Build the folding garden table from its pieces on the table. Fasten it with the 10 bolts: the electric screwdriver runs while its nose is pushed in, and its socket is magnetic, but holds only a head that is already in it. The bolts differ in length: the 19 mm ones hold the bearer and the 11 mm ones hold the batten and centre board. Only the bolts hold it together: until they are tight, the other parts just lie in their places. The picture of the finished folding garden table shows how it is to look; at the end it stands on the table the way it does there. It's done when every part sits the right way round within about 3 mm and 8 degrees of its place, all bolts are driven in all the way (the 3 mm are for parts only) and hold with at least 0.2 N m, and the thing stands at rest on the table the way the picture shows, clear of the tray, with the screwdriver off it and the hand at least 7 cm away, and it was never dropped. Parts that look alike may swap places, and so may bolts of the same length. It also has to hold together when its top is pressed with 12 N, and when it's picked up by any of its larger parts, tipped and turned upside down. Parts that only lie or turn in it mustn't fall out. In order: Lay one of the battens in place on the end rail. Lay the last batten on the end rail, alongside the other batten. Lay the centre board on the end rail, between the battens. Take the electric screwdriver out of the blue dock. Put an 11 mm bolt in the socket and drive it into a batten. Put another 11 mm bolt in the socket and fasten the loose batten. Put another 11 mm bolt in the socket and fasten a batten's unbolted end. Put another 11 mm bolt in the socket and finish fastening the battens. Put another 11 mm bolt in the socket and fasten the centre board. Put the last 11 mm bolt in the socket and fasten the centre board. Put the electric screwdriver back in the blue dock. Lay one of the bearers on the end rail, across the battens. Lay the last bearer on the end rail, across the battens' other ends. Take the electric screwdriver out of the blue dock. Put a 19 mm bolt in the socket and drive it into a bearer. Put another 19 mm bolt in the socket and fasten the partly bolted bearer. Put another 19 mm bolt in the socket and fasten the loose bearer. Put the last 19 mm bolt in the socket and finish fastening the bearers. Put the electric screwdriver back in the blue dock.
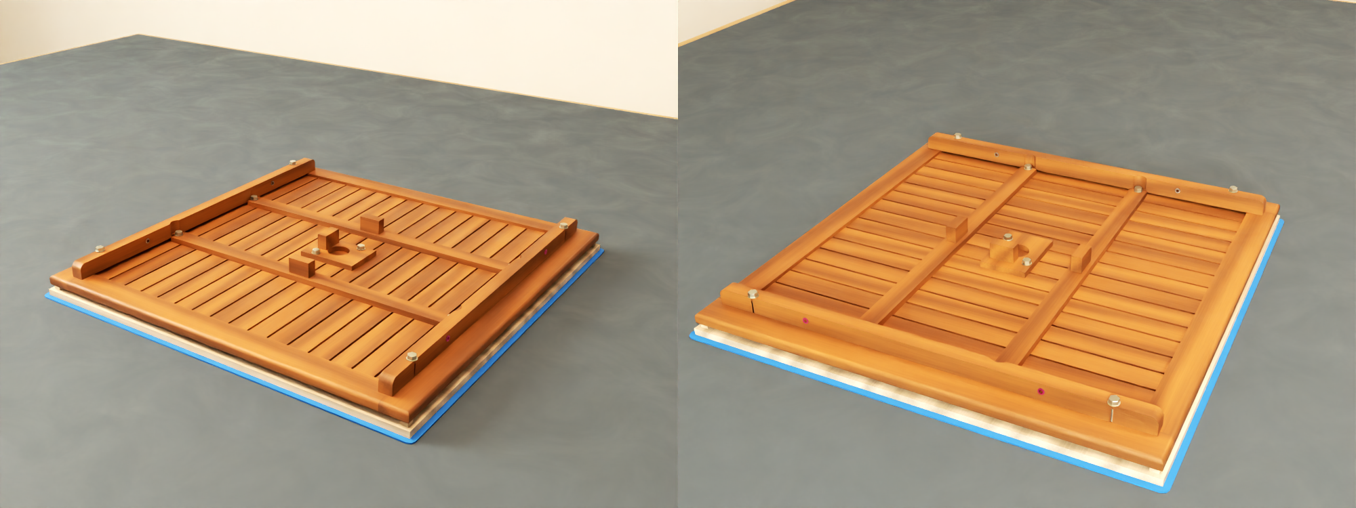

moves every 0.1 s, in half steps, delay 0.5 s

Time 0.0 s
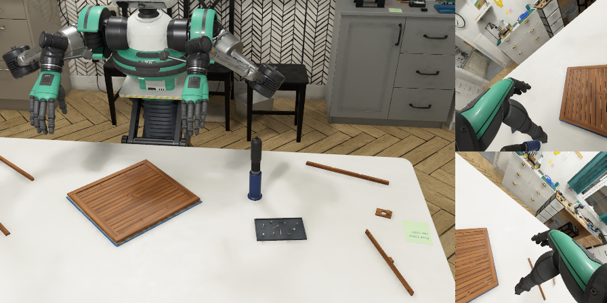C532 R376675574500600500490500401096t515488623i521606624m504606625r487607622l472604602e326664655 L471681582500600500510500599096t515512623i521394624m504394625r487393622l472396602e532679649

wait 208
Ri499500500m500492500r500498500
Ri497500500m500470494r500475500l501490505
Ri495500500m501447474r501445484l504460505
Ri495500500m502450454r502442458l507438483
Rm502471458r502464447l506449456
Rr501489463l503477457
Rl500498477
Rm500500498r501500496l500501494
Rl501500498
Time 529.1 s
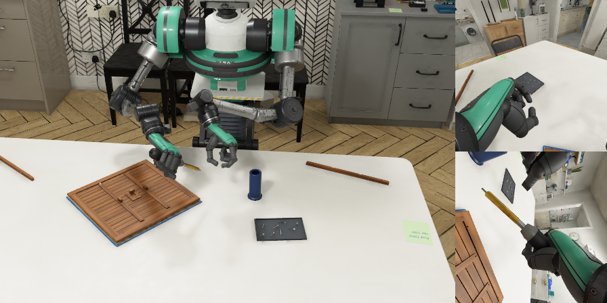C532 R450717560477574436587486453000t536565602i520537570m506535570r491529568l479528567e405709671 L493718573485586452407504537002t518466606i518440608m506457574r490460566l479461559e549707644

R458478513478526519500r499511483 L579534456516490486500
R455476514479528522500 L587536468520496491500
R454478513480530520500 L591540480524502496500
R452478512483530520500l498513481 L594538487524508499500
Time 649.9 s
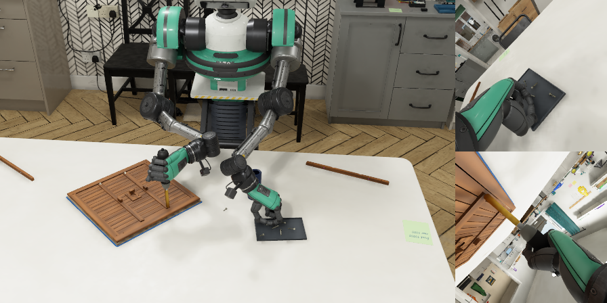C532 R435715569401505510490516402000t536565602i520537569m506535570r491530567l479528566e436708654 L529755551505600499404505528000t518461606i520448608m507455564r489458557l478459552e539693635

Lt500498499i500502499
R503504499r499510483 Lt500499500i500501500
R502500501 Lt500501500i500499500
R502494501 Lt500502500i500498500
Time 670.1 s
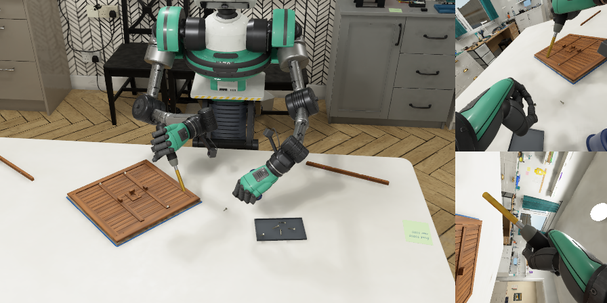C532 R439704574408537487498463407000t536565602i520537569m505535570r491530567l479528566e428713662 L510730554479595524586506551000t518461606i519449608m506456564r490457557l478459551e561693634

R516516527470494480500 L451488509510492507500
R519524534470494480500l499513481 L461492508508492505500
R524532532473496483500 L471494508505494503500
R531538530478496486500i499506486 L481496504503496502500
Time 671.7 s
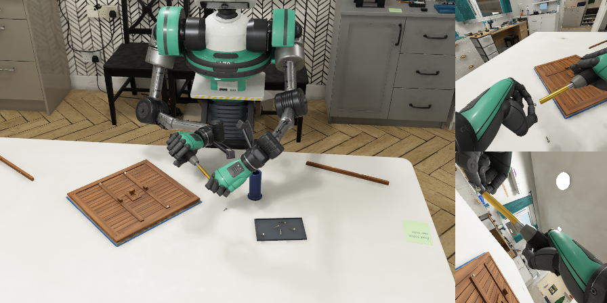C532 R453718581426549454488423438000t535565602i520537569m506535570r492530567l479528566e428722676 L489724558466587535577504564000t518461606i519449608m506456564r490457557l478459551e552693633

hold
hold
Rm499508487
hold
hold
Rr498510484
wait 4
Rm500508486
Rl498512481
Ri501506486r499510483
hold
hold
hold
Rm501508487
hold
Rr500510484l499513481
Rl500513481
Ri500506487l499513481
hold
Rm500508487 Lt501497499
hold
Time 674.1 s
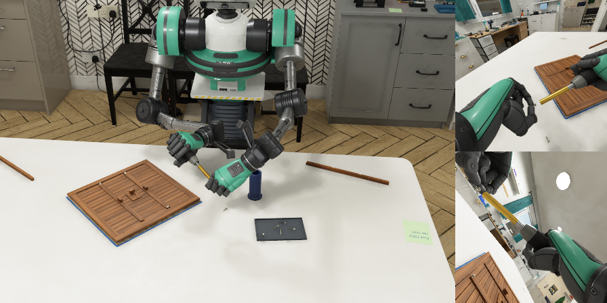C532 R453718581426549454488423437000t536565602i520537569m506535570r491530567l479528566e428722676 L489724558466587535577504564000t517461606i519449608m506456564r490457557l478459551e552693633

Rr499510484
Rl498512481
Rm499508486
R501498498500500500500t499505497
R502498494495498504500
R504496491493496507500
R504496491493496507500
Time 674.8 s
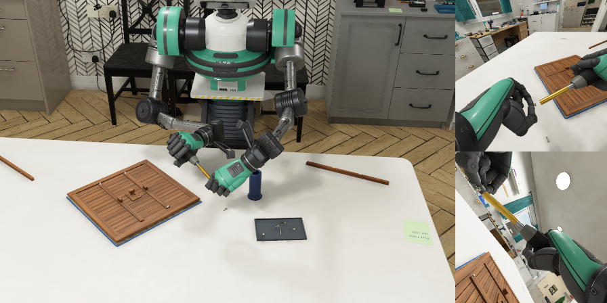C532 R453718581426549454488423437000t536565602i520537569m506535570r491530567l479528566e428722676 L489724558466587535577504564000t518461606i519449608m506456564r490457557l478459551e552693633

R504496491494496506500r498510484
R504498493
Ri499506486
R503500499
R503498499
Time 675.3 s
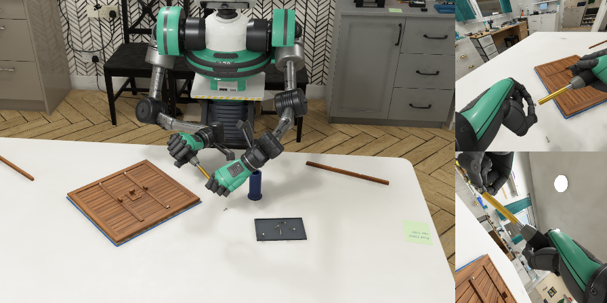C532 R453717580425546451491421439000t536565602i520537569m505535570r491530567l479528566e428722675 L489724558466587535577504564000t518461606i519449608m506456564r490457557l478459551e552693633

R503498499m500508487
R503500499502502497500t498505497r499510484
R502504501508504491500l499513481
R502506504513506484500i500506486
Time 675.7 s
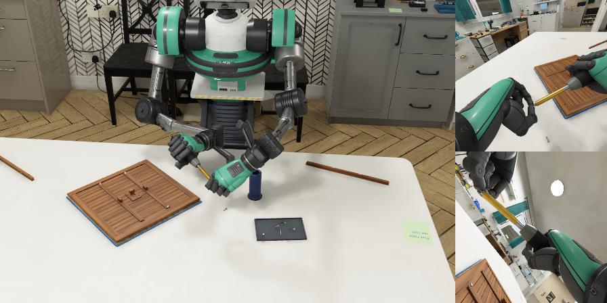C532 R454717578425542449495419442000t536565602i520537569m505535570r491530567l479528566e428721675 L489724558466587535577504564000t518461606i519449608m506456564r490457557l478459551e552693633

R503506507515508481500
R503506507515508481500
R503504507514508483500m501508487
R504504505513506484500
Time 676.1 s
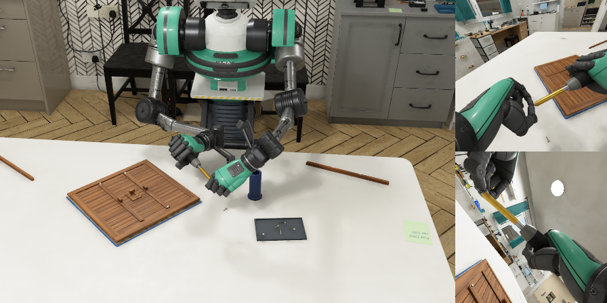C532 R454717578425542449494419441000t536565602i520537569m505535570r491530567l479528566e428721674 L489724558466587535576504564000t518461606i519449608m506456564r490457557l478459551e552693633

Rr500510484
R501498503 L502498501
hold
hold
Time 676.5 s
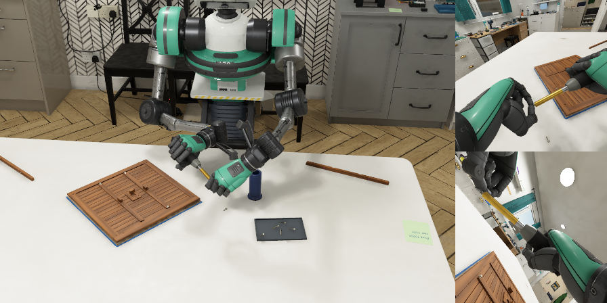C532 R455719578428553456484425436000t536565602i520537569m505535570r491530567l479528566e432722674 L489724558466587535577504564000t518462606i519449608m506456564r490457557l478459551e552693633

hold
Rm500508487
Rr499510484
hold
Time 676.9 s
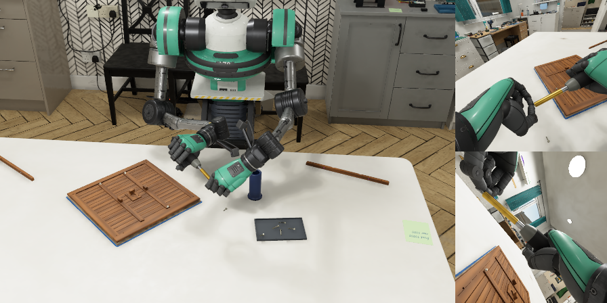C532 R455721579431561462476431431000t536565602i520537569m506535570r491530567l479528566e434722674 L489724558466587535577504564000t518462606i519449608m506456564r490457557l478459551e552693633

hold
Rm499508487
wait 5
Rr498510484
Ri501506486
hold
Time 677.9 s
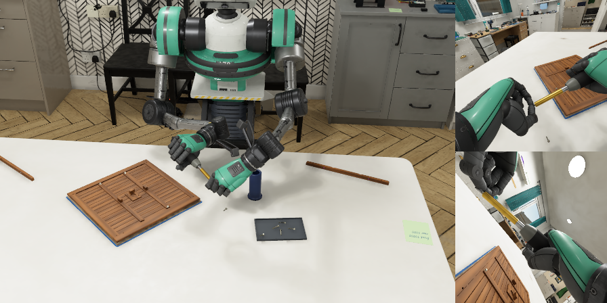C532 R455721579431561462477431431000t536565602i520537569m505535570r491530567l479528566e434722674 L490724558466587535577504564000t518462606i519449608m506456564r490457557l478459551e552693633

Rm500508486 Lt499497499
hold
hold
Rr499510484l498512481
Ri500506487 Lt500497499
Rt497506497
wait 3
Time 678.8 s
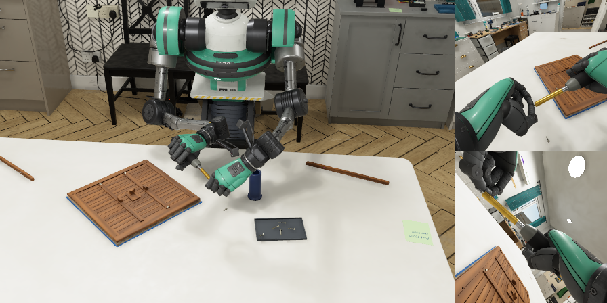C532 R455721579431561462477431431000t536565602i520537569m505535570r491530567l479528566e434722674 L490724558466587535577504564000t518462606i519449608m506456564r490457557l478459551e552693633

Rm501508487
hold
Rt498506496l499513481
hold
hold
hold
Rm500508487r500510484
hold
hold
hold
Rt499506496
Rm499508487r499510484
hold
hold
hold
Rt498505497
hold
hold
hold
Rr498510484
Ri499506486
Rm500508486
hold
Rl498512481
hold
Ri500506486r499510484
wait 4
Rm501508487
Rl499513481
hold
Rr500510484
hold
hold
hold
Rm500508487
hold
Rt498505497r499510484
hold
hold
Rm499508487
hold
hold
Ri501506486
hold
hold
Rr498510484
hold
hold
Rm500508486
Ri500506486
hold
Rr499510484
hold
hold
hold
Rl498512481
hold
hold
Rm501508487
hold
hold
hold
Rl499513481
Rr500510484
Rm500508487
hold
Rt498504498
Ri499506487
Rr499510484
Rm499508487
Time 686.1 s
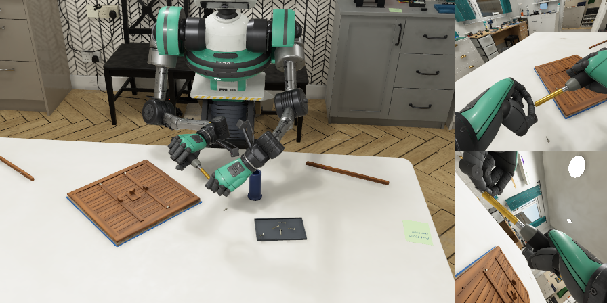C532 R455721579431561462477431431000t536565602i520537569m506535570r491530567l479528566e434722674 L490724558466587535577504564000t518462606i519449608m506456564r490457557l478459551e552693633

Rt498505497
hold
hold
Ri500506486
hold
hold
hold
Rr498510484l498512481
Rm500508486
hold
hold
hold
Rr499510484
hold
hold
Rt498505496m501508487
Rl499513481
hold
Ri501506486
hold
Rr500510484
hold
Rt499504498m500508487
hold
hold
Ri500506487r499510484
Rm499508487
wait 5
Rr498510484
Rt498505498i499506487
hold
hold
hold
Rm500508486
Rr499510484
hold
Ri500506486l498512481
Rt498505496
hold
Rm501508487
Rt498505497
hold
Rr500510484
Rl499513481
hold
hold
Rm500508487
hold
Rr499510484 L499500502t500498499i501503498
Rt498505498 Lt500499500i500501500
Lt500501500i500499500
Rm499508486 Lt500502500i500498500
Lt500503500i500497500
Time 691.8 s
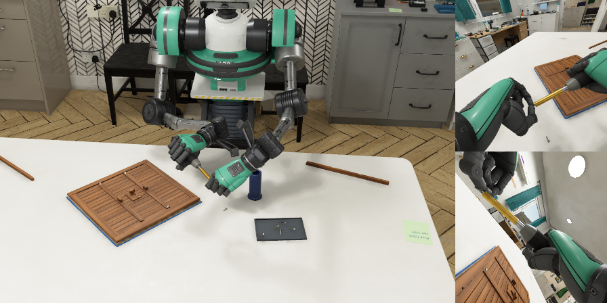C532 R455721579431561462477431431000t535566601i520537569m506535570r491530567l479528566e434722674 L490724558466587535577504564000t518462606i519449608m506456564r490457557l478459551e552693633

Lt500503500i499497500
Ri501506486 Lt500506500i499492500m500501505r500500503l500501501
Lt500504500i499493500m500500506r500500504l501502506
Lt500501500m500500506r500501503
